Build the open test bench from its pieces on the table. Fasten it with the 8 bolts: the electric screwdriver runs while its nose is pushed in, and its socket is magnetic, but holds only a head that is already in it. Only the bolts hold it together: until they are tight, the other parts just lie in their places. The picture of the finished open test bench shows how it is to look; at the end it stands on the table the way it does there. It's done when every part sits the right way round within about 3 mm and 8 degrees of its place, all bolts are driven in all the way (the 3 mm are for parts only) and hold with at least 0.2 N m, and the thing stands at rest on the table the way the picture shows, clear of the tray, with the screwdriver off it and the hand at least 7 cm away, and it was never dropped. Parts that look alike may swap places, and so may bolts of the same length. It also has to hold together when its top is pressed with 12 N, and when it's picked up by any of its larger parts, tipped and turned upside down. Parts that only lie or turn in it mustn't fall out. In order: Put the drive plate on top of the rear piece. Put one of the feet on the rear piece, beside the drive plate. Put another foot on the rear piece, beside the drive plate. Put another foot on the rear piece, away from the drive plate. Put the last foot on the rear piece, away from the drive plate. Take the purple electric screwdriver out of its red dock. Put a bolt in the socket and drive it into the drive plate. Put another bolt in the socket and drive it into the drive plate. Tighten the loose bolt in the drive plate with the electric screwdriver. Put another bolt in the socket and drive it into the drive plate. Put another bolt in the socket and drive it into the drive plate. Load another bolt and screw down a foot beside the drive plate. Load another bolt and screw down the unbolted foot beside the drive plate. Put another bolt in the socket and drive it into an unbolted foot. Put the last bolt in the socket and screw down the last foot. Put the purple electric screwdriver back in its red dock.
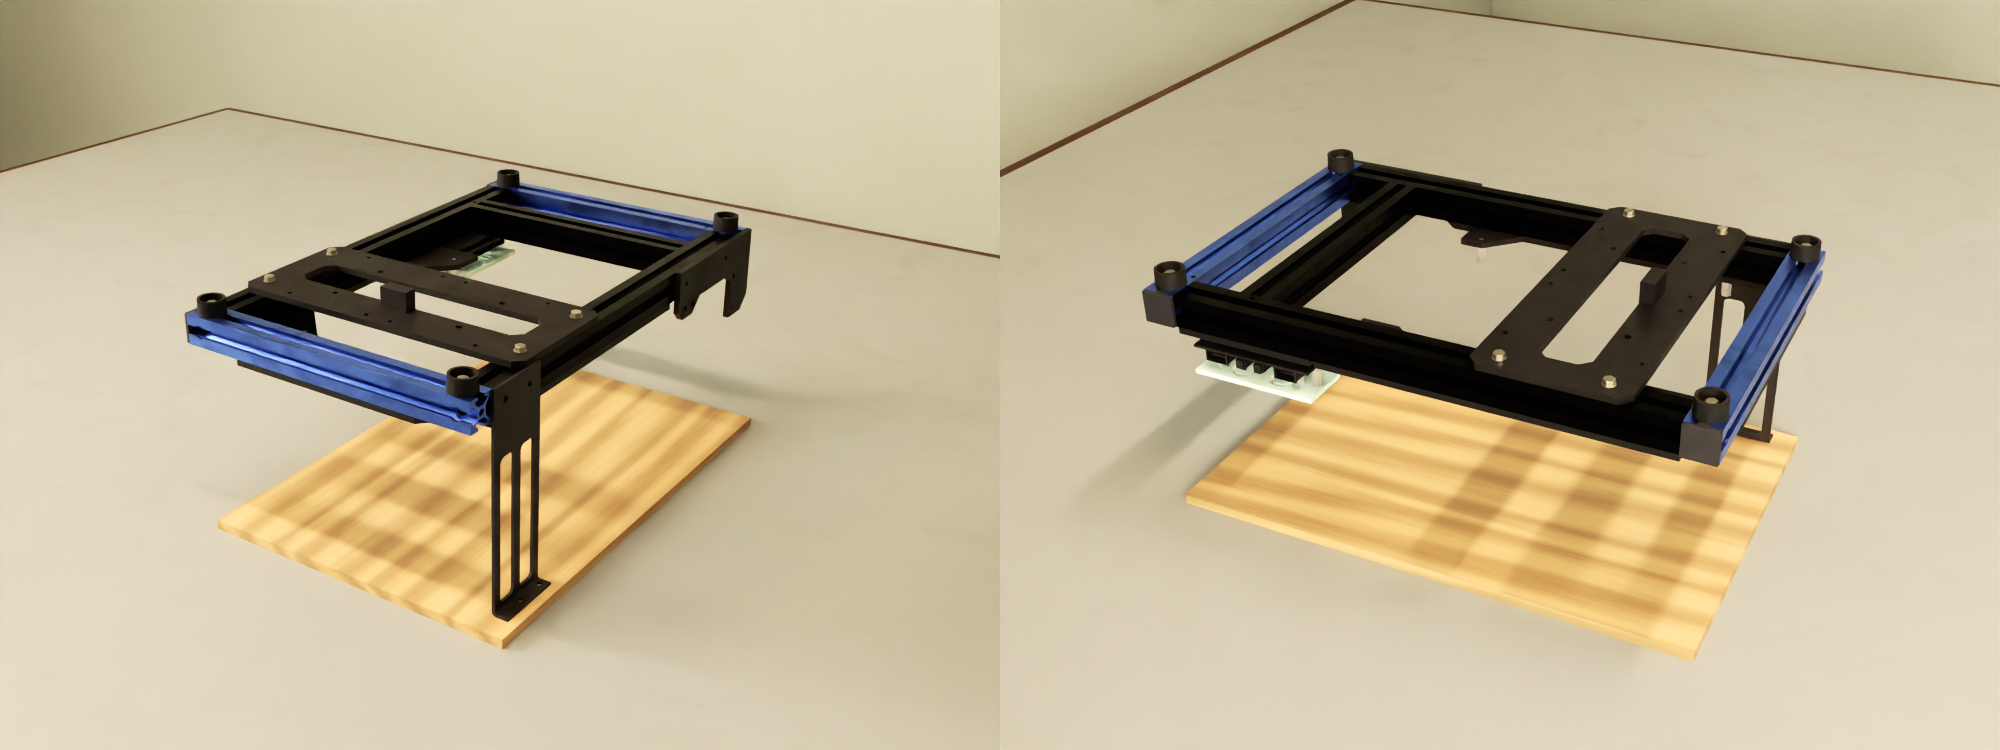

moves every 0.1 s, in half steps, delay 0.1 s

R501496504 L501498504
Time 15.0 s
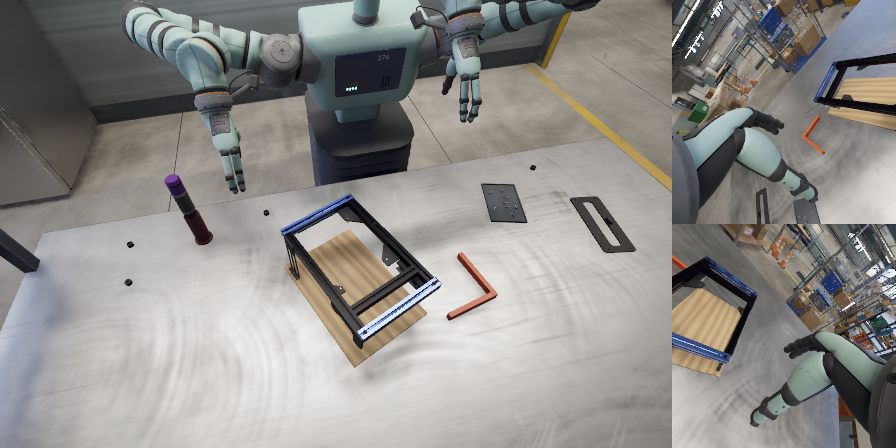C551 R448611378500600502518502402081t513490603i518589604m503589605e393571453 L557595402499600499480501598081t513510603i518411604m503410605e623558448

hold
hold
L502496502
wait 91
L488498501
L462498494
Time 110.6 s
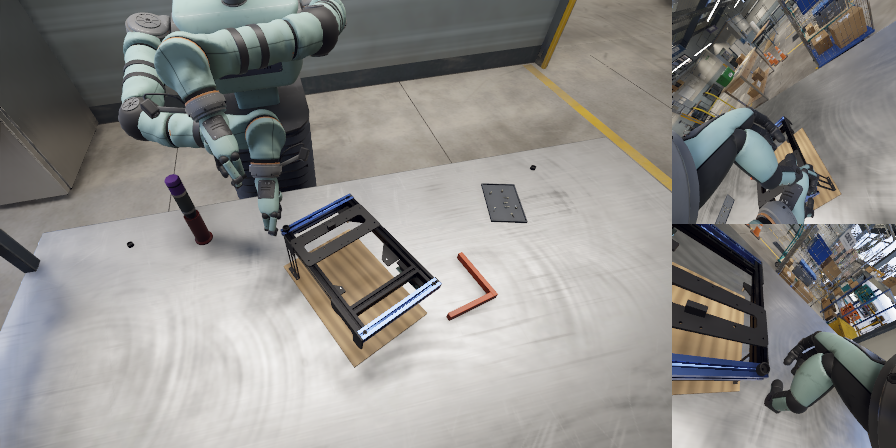C551 R462645371500600501492501400015t514520591i514559591m506536562e391603412 L450605360498600491437506577012t515478591i514443592m506463562e489570435

hold
hold
hold
hold
hold
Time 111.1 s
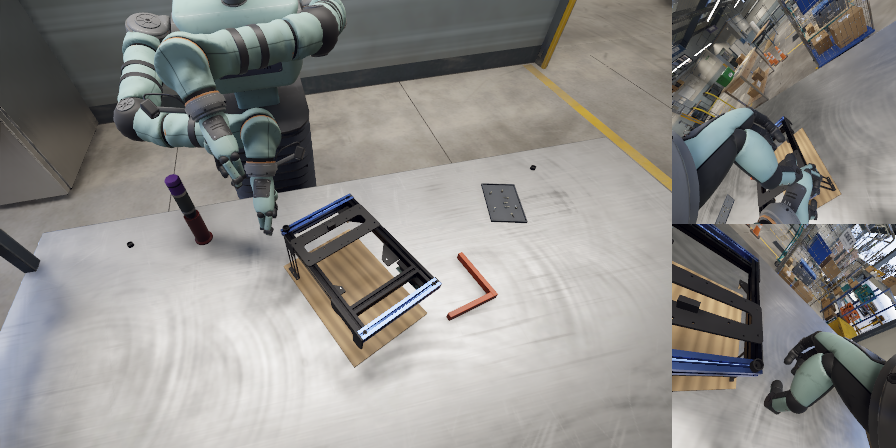C551 R460644371500600501492501400017t514519591i514560591m506536562e390603412 L450605360498600491437506577012t515478591i514443592m506463562e489570435

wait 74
L501496504
L505492505
L510486506
L512482508
L516476509
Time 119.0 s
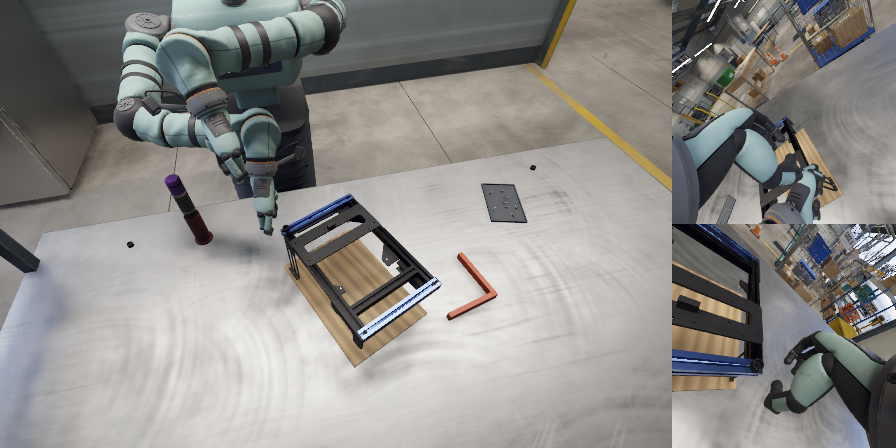C551 R460644371500600501492501400017t514519591i514560591m506536562e390603412 L452603361499600491437506577012t515478591i514443592m506463562e490570435

L525472509
R498492498 L529470510
R490486490 L536470513
R477478481 L536472516
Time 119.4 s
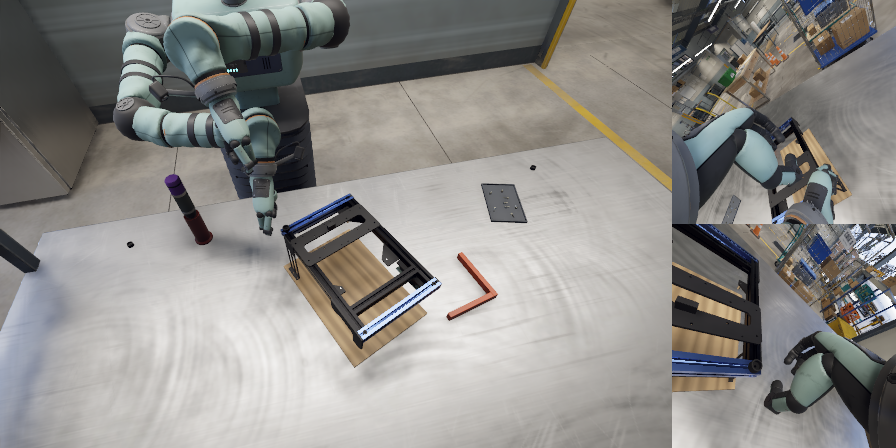C551 R460644370500600501492501400017t514519591i514560591m506536562e390603412 L456598362498600490437506577012t515478591i514443592m506463562e495567436

R460466466 L539478518
R442460460 L540484522
R426460461 L542490523
R417464467 L545492525
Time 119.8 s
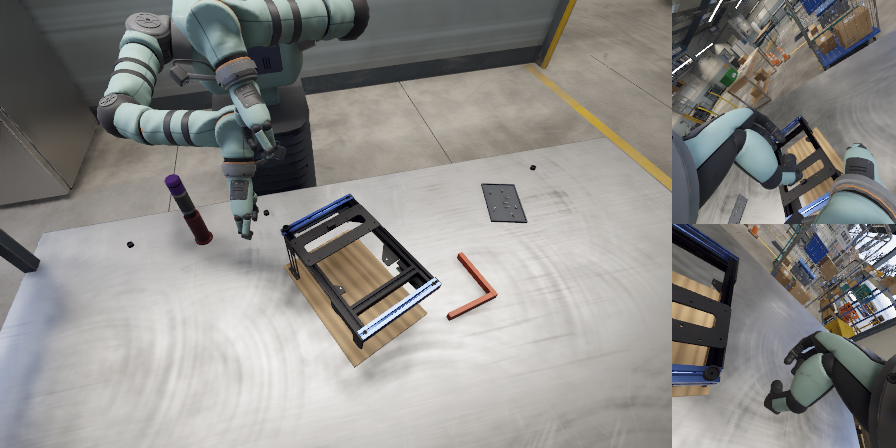C551 R450637362500600501492501400017t514519591i514560591m506536562e383600411 L466594366498599490437507577012t515478591i514443592m506463562e504564438

R410472475 L547494526
R406478482 L547498526
R403486489 L545498527
R403494495 L543498527502502500500
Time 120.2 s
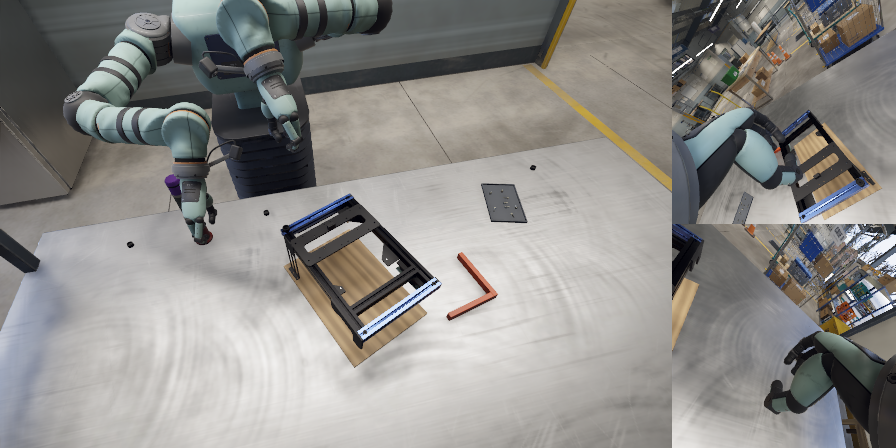C551 R429632357500600501492501400017t514519591i514560591m506536562e366598411 L477594371498599490437507577012t515478591i514443592m506463562e516563442

R402498501 L543500527502504500500
R403502507 L543504529502506500500t500501500
R404508509 L541508530502508500500
R405514513 L540512532502510500500i500499500
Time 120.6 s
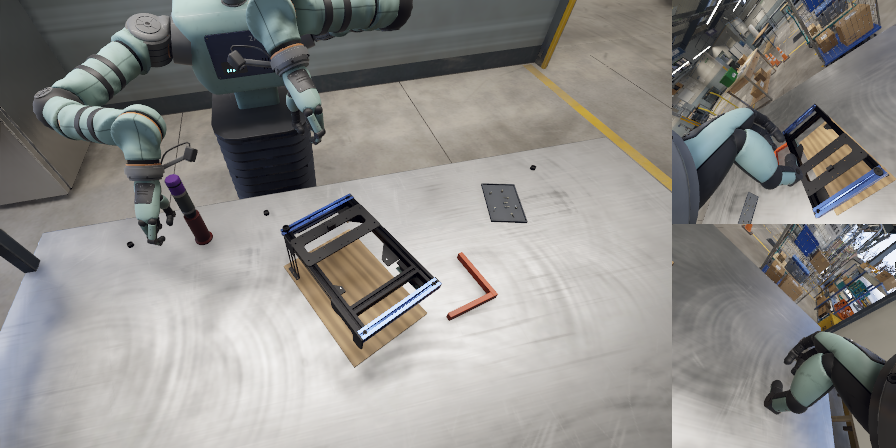C551 R410632357500600501492501400017t514519591i514560591m506536562e348598416 L485594376498600491439507579012t515478591i514443592m506463562e527564447

R405518517e427496541 L536514533502512500500
R406522521 L537516535504514499500
R409526524 L537516535504516499500
R412530528 L537514535504516499500t500501500i500499500
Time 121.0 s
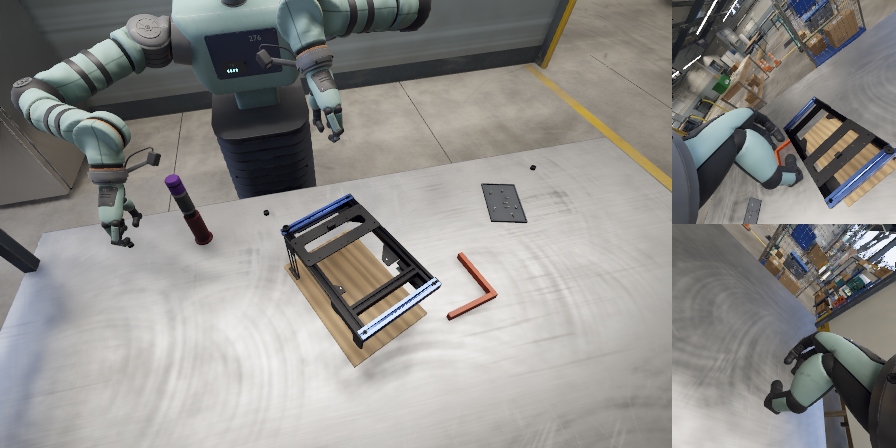C551 R387638361500600501492501400017t514519591i514560591m506536562e330597426 L494598383498600492449506586013t515478591i514442592m506463562e538567453

R417536531 L534516533504516499500
R422542534 L532518534504516499500
R424548537 L535518535504516499500
R429550540 L537518535504516499500t500501500i500499500
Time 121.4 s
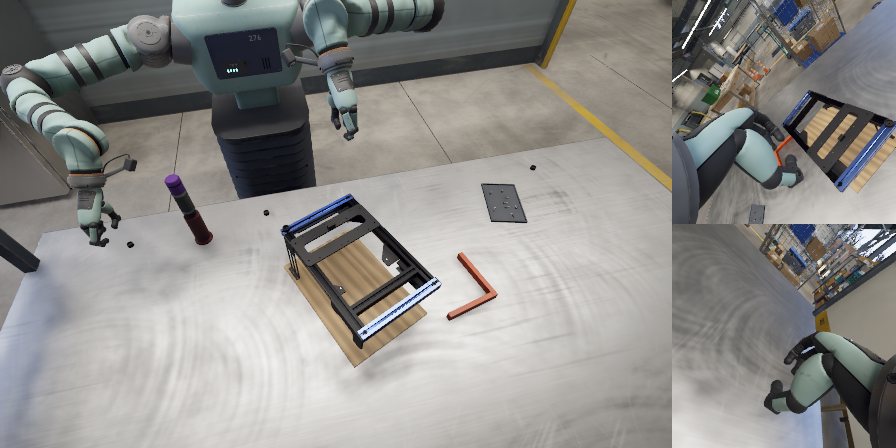C551 R368647368500600501492501400017t514519591i514560591m506536562e317596439 L502603391498600495460504591014t514479591i514442592m506463562e548571461

R436554543 L537518535504516499500
R443562546 L534518533502516500500
R451566548 L529516530502514500500
R460568548 L527514527504512499500t500501500
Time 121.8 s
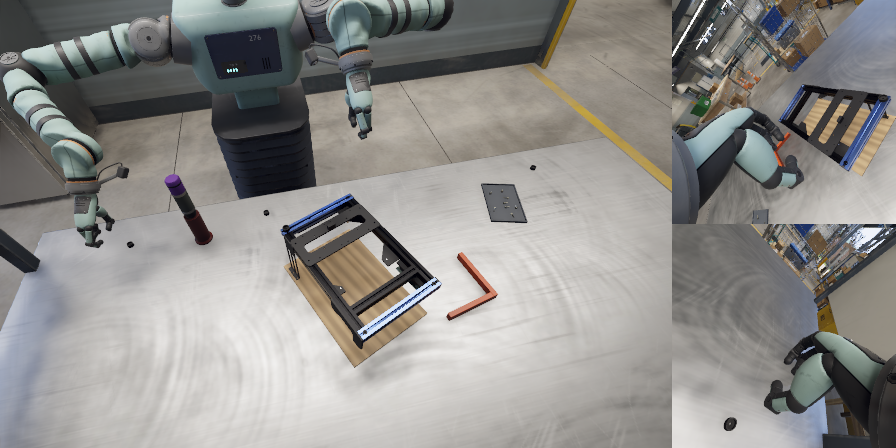C551 R355660377500600501492501400017t514519591i514560591m506536562e309594450 L510607398498600496471503596015t514480591i514441592m506463562e556575471

R470570550 L523510521504510499500
R479564546 L518506516502510500500
R487546534 L513504513
R492528520 L508502510500502500500
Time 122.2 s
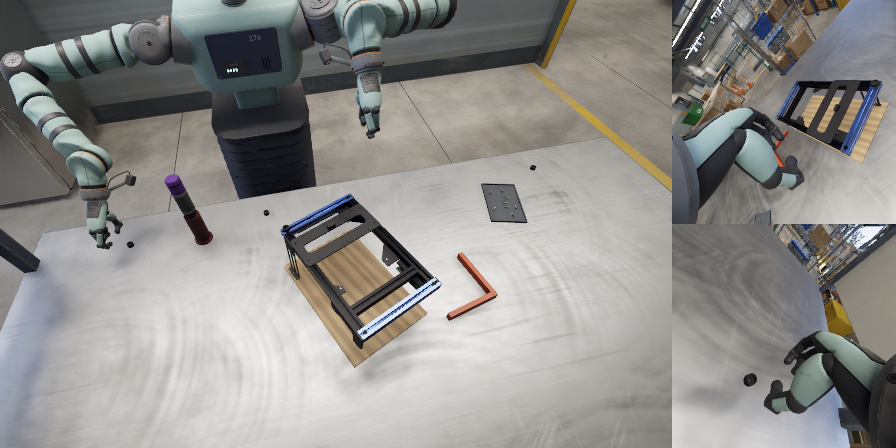C551 R349675387500600501492501400017t514519591i514560591m506536562e306596456 L514610402499600498479502598016t514481591i514441592m506463562e559576478

R498510511 L503500505500502500500
R501500504
hold
hold
hold
